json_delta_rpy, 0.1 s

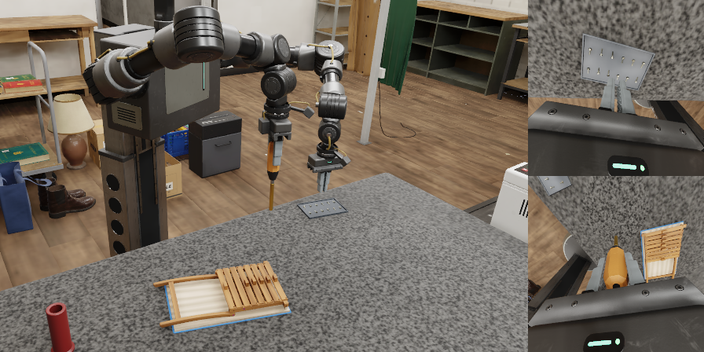R 491 -89 288, 0 0 -100, 73 -68 0, 31. L 525 212 78, -1 0 -100, -59 -80 1, 7. Base. Camera 1045 -1163 829, -43 79 -44, 87 50 5

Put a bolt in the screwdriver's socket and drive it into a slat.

{"right": {"grip": 0.00}, "left": {"position": {"x": 2.0, "y": -3.4, "z": -10.0}, "grip": 0.08}}
